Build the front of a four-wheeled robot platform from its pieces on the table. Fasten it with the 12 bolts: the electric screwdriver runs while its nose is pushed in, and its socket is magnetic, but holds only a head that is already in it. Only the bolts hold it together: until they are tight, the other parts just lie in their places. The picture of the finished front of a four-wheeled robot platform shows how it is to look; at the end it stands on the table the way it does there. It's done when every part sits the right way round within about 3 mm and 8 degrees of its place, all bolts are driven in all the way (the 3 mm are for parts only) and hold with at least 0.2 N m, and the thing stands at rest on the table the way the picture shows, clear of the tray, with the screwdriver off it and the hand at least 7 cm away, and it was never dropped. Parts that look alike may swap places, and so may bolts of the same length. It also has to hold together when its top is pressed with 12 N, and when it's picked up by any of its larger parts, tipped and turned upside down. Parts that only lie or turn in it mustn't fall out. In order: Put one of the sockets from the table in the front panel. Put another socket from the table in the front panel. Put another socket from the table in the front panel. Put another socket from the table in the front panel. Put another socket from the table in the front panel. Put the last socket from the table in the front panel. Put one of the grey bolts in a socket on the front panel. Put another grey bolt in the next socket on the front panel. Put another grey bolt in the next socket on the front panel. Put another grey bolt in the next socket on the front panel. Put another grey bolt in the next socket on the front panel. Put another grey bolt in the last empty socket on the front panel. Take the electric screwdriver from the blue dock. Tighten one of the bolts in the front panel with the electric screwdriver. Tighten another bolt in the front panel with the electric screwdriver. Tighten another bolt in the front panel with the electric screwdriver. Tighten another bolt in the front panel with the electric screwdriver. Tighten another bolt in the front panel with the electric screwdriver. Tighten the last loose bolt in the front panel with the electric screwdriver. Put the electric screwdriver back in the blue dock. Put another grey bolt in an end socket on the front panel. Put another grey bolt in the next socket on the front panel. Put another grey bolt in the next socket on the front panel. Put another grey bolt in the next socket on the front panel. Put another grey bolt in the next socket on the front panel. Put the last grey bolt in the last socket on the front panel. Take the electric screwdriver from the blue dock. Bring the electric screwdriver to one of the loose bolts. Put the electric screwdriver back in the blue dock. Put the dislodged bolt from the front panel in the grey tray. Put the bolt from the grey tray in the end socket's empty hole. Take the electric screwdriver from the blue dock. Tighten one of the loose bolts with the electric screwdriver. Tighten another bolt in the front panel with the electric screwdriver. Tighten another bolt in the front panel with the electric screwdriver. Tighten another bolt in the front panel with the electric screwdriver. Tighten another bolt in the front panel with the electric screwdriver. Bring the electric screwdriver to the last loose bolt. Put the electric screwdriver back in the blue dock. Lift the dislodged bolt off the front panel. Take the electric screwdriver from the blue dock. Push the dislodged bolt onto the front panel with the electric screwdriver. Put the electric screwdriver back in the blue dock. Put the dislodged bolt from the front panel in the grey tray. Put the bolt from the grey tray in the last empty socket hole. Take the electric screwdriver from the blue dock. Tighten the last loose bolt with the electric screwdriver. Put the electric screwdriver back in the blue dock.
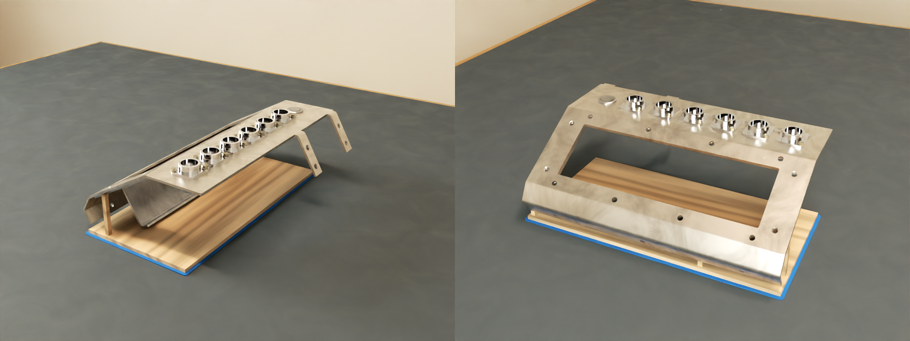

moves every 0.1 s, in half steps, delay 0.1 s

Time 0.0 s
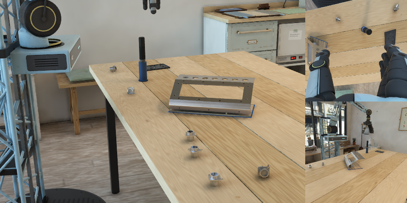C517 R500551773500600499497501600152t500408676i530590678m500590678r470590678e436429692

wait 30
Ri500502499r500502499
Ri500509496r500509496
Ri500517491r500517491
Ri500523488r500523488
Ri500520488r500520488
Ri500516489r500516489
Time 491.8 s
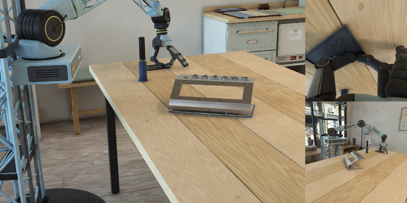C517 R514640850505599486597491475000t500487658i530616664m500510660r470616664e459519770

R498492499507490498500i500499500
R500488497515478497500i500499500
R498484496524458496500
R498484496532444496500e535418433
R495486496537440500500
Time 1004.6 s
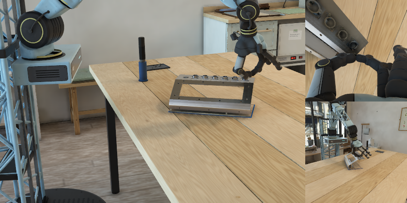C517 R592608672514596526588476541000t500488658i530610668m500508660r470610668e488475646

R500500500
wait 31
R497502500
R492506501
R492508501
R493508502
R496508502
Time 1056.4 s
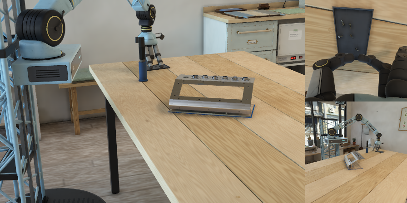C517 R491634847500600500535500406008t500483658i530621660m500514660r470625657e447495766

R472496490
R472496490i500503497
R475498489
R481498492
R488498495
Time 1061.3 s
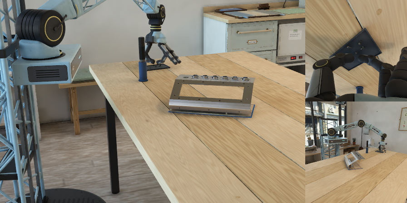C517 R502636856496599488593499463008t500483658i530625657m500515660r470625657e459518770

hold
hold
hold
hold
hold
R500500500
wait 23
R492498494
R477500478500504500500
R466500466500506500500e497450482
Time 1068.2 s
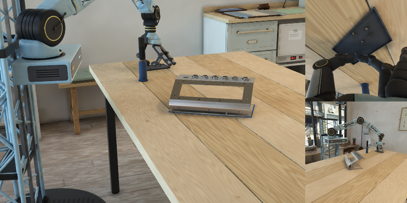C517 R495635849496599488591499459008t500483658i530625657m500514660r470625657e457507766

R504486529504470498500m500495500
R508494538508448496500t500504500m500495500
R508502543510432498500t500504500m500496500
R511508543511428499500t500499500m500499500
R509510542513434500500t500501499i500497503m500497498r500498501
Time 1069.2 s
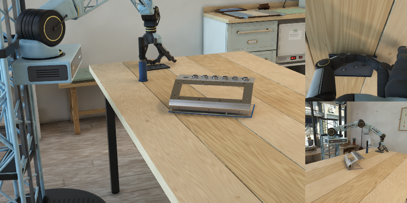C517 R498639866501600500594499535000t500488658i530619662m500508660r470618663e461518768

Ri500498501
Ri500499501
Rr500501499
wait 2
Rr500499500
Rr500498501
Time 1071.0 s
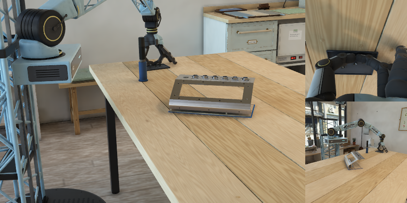C517 R500639862502600500594498535000t500488658i530616665m500508660r470615664e463515766

R499480502
R497480503
R499482502
R500486500
R500492500
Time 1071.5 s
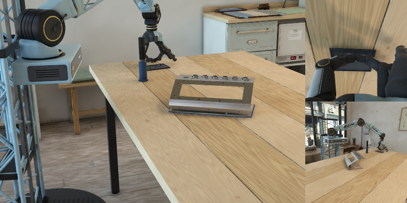C517 R500634863502600501594498535000t500488658i530616665m500508660r470615664e462513766

hold
hold
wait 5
Rt500500499i500502498m500499499r500502499
Rt500498500i500506495m500503500r500506496
Rt500495500i500508493m500506500r500508493
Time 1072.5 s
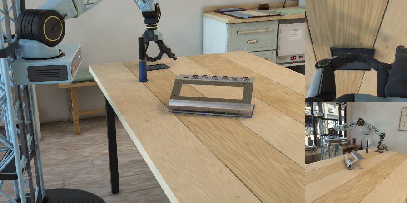C517 R500633863502600500594498535000t500488658i530616664m500508660r470617663e462512766

Ri500507494m500506500r500506494
hold
Ri500502498
hold
Rr500505496
hold
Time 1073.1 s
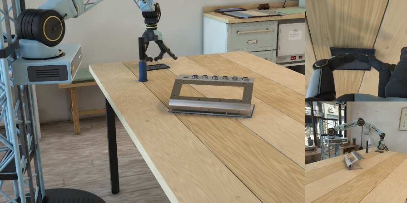C517 R500633863502600500594498535008t500483657i530624657m500515660r470619662e462512766

hold
Rr500504496
hold
hold
Rr500504496
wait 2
R501496493
R504486480
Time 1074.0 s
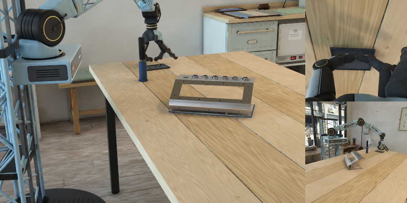C517 R500633863502600500594498535008t500483658i530624657m500515660r470622660e462512766

R511478459500500503500e518466469
R517484436
R520496426497500503500
R516504443
R510510469
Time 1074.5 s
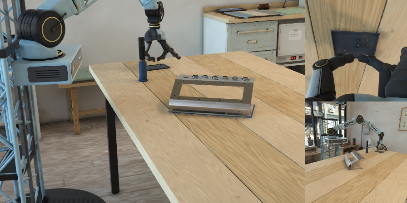C517 R503631849500600500594500535008t500483658i530624657m500515660r470622660e466503757

R504510485
hold
hold
hold
hold
hold
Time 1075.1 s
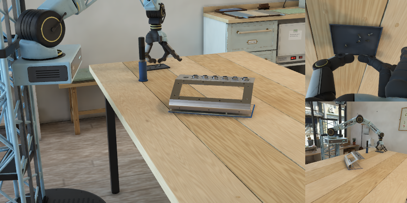C517 R504632846500600499594500535008t500483658i530624657m500515660r470622660e468502755

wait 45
R498502509500492500500
R495504522498478499500
R493508530494458495500
R490508534491440492500
R489508535489432491500
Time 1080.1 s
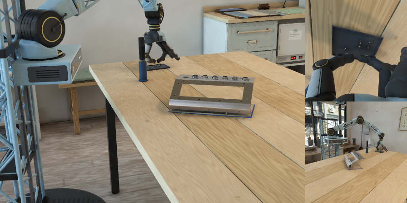C517 R503633851503600497583500556008t500483658i530624657m500515660r470622660e467505758

R489508535492432491500
R491508532496450492500
R494506526498474496500
R493504518500490497500
hold
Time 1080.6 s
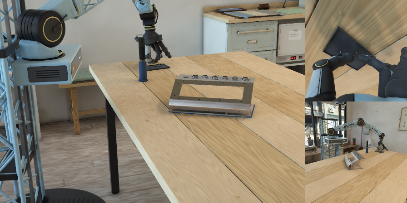C517 R501635859510599494551500586008t500483658i530624657m500515660r470622660e463513765

hold
R501498498
hold
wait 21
R500502500r500503497
R500510500500502500500t500501500i500497503m500498499r500501499
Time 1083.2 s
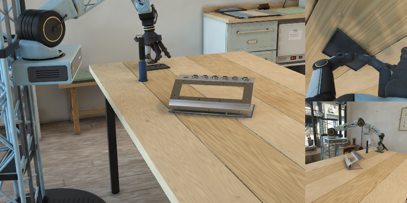C517 R501636860511599495551499586008t500483658i530624657m500515660r470622660e463513765

R498516499i500496504r500499500
R498514499i500495505r500499501
R498510499t500501500i500493506
R500506497i500496503m500499500r500501499
R500506497i500505495m500500501r500505496e507504498
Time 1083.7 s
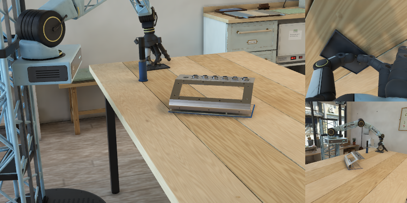C517 R500639860511599494551499586006t500484657i530618663m500513659r470619662e463515766

Rr500506495
Rm500501501
R497500500
hold
hold
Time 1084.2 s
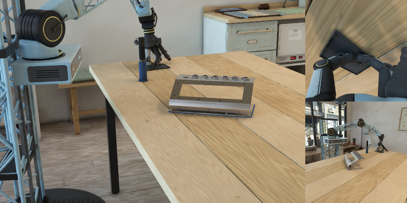C517 R500640860511599494551499586006t500484658i530625657m500513660r470624658e464516766

hold
hold
hold
hold
hold
hold
hold
hold
R503500500
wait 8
Rt500501500m500498500
Rt500505500m500495500
hold
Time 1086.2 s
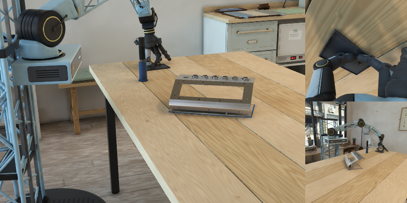C517 R501640860511599495551499586005t500485658i530625657m500513660r470624658e464516766

Rm500495500
Rt500499500i500500501m500499499
Rt500500499i500497503m500498498r500499501
Ri500495505m500498498r500497502
Rt500502499i500493506m500497499r500496503
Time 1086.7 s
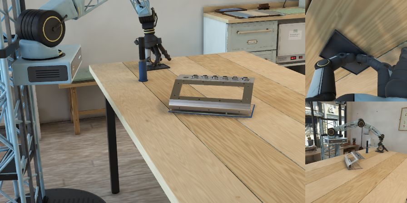C517 R501640860511599495551499586000t500487658i530624658m500510660r470623659e464516766

hold
Ri500498502r500494504
Ri500497502r500495504
hold
Ri500498501r500498502
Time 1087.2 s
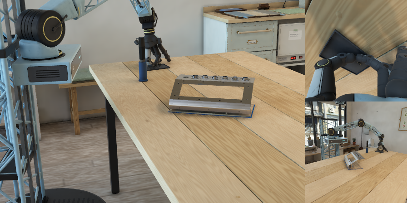C517 R501640860511599495551499586000t500487658i530618663m500509660r470616664e464516766

Ri500496503
hold
R500494500499502502500
R501484498500506503500
R506480490509520508500
R512482476521542515500
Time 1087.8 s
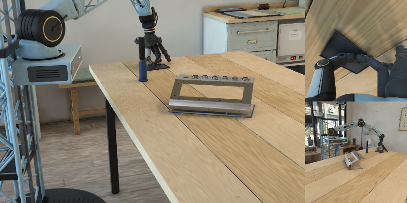C517 R501638860510599495553499585000t500487658i530615665m500509660r470614665e464515765

R518486466533560520500
R518494460539568519500
R518498460537560515500
R516502462528544510500
R514508468516528506500
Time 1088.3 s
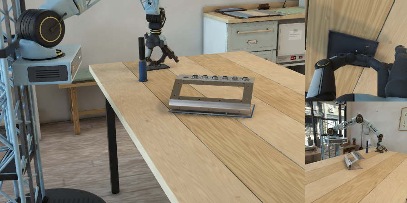C517 R504636852500598520588491547000t500487658i530614666m500509660r470614665e474501749

R508510481
R505510491502502501500
hold
hold
hold
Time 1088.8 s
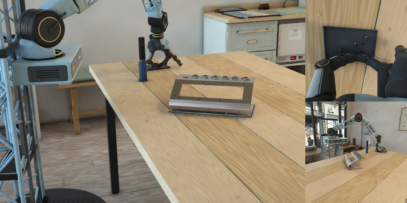C517 R506638848500596527593490535000t500487658i530614666m500509660r470614665e476498745

R498500499
hold
hold
hold
hold
R501500498i500499501r500499501
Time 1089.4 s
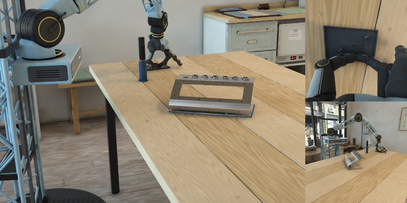C517 R506638848500596527593490536000t500487658i530614666m500509660r470614665e476498745

R501504498i500498501m500497498r500498501
R503504497
R501502496
R501502496i500499501r500499501
R501502496
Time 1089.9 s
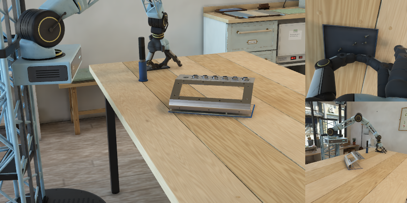C517 R507639847500596527593490536000t500487658i530612667m500509660r470612667e476498745

R502500494r500498501
Ri500499501
R503498497
R504498498
Ri500501499
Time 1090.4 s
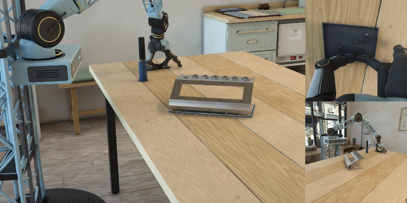C517 R507639846500596527593490536000t500487658i530611668m500509660r470610668e477498744

R503498497
R503498497
R503496497i500499500
hold
R503498497
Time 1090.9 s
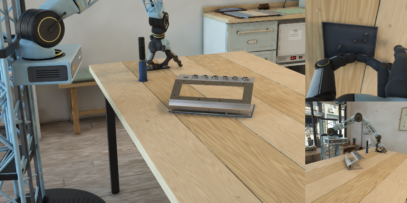C517 R508638846500596527593490536000t500487658i530611667m500509660r470610668e477497744

R501498498
R501496498
hold
hold
R500498500m500498499
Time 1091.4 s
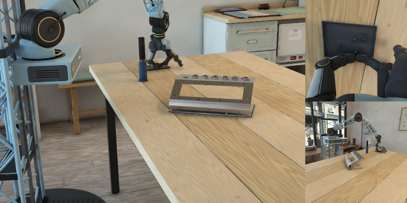C517 R508638846500596527593490536000t500488657i530610668m500508659r470610668e477497743

R500494500
R499488502
R497484503
R495484509
R493488515
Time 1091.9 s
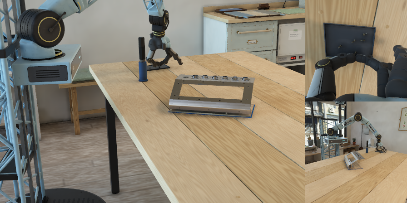C517 R508635846500596527593490536000t500488657i530610668m500508659r470610668e477496743

R492494516
R491496514
R494498508
hold
hold
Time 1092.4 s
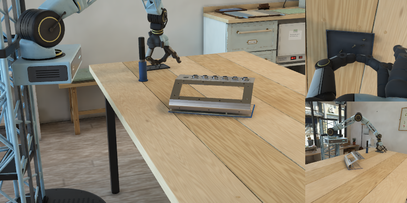C517 R506634850500596527593490536000t500488657i530610668m500508659r470610668e475496745

hold
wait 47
R496496502498500499500
R489492507494500501500
R478494513486500501500
R470498517477502499500
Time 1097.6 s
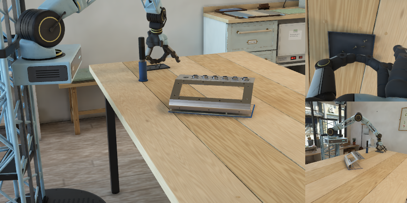C517 R504633850500597524593491536000t500488657i530610668m500508659r470610668e474496746

R462502523472502500500e461530556
R462502523472502500500
R472508518476500501500
R478512513484500500500
R489514507
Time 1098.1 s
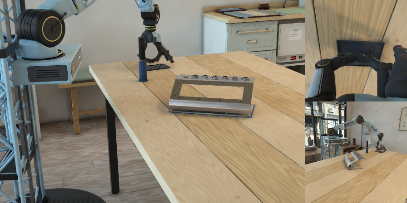C517 R496634855500600502593500536000t500488657i530610668m500508659r470610668e465503759

R499512502497500500500
R498506499
hold
hold
hold
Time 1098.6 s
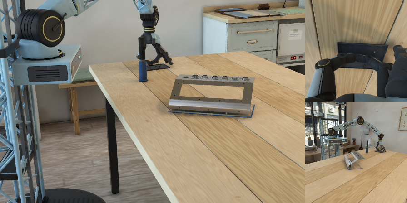C517 R495636855499600500593501536000t500488657i530610668m500508659r470610668e464507762

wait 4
R500500500
R499500502
R499502504
R499502504
R499504504
R498504506
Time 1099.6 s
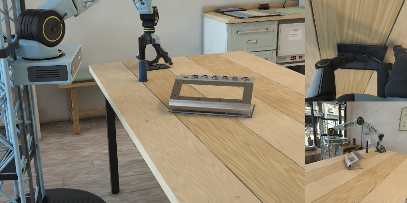C517 R495637856499600500593501536000t500488657i530610668m500508659r470610668e463508762

R498504506
R499502504
R499502502
Rt500499500i500504498m500501500r500504498
Rt500497500i500509494m500504500r500510493
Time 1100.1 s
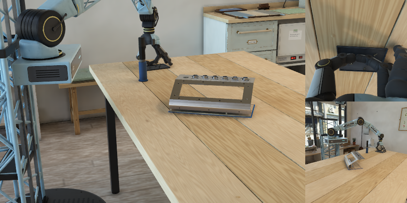C517 R494638858499600500593501536000t500488657i530610667m500508659r470610668e463509763

R500500500t500495501i500512491m500507501r500512491
Ri500510492r500511491
Rt500497500
Ri500503497r500503497
hold
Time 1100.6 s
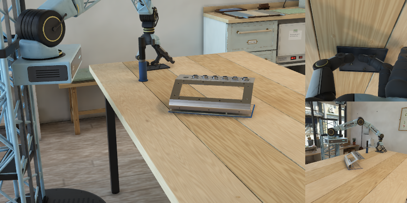C517 R494638858499600500593501536008t500483658i530624657m500514660r470624657e463509763

hold
R498492499
R498486499
R499480494
R502480488
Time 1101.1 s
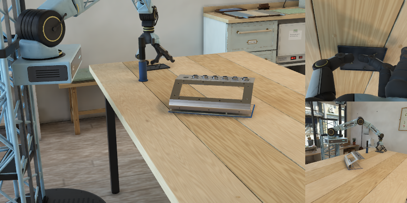C517 R494636857499600500593501536008t500483658i530624657m500515660r470624657e463508763

R508484481
R512490473
R512498471
R510498472
R510498472
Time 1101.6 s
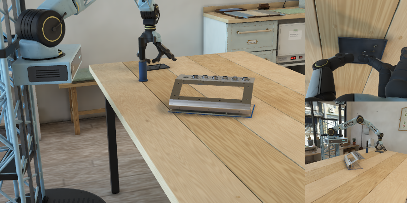C517 R497633851500600500593500536008t500483658i530625657m500515660r470624657e464503759

R511496475
R507496480
R505498488
R502500494
hold
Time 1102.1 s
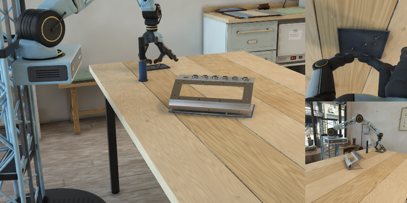C517 R499633846499600500593500536008t500483658i530625657m500515660r470624657e466500756

hold
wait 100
R500498500498502499500
R504500508498514499500
R506504518497532497500
R509506523491556498500
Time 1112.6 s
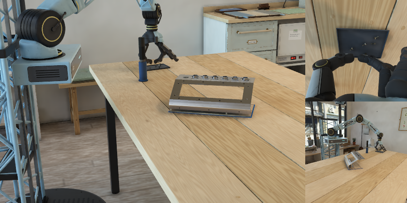C517 R499633847500600499595500531008t500483658i530625657m500515660r470624657e465500757

R509506523488576498500
R509506523487582500500
R510506522489578501500
R512506523492556501500
R509506521494530501500
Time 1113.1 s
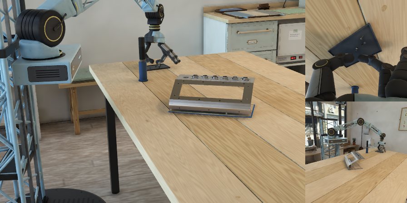C517 R502635853497599490594500467008t500483658i530625657m500515660r470624657e459512767

R505502512498512499500
R502500504
hold
hold
hold
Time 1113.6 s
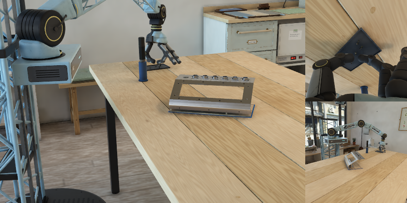C517 R503635856496599488588498453008t500483658i530625657m500515660r470624657e458518770

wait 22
R500500500t500502500m500499499
R500508500i500498502m500497499r500498502
R498516499i500495504r500496504
R498518499i500501500m500499500r500501500
R501512498
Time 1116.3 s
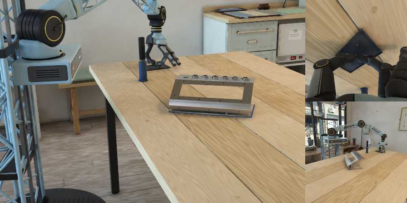C517 R503638856496599488589498454004t500484658i530622659m500512659r470623659e458519770

R501508498r500502498
hold
R500502497
R500502497
hold
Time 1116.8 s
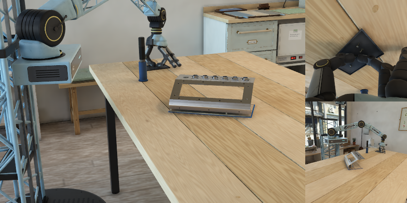C517 R503640856496599488589498454005t500485658i530625656m500513660r470624657e459520771

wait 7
Rt500503500m500497500
Rt500505500m500496500
Rm500496500
Rt500504500m500496500
R500500500t500500499i500498502m500498499r500499501
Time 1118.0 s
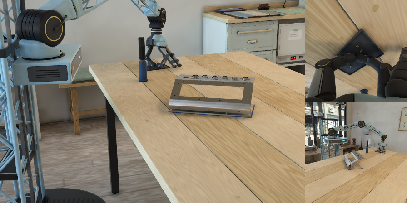C517 R503640856496599489589498454000t500488658i530625656m500510660r470625657e459520771

Ri500495505r500495504
Ri500494505r500494505
Ri500496504r500493506
Rr500495504
Ri500501499r500495504
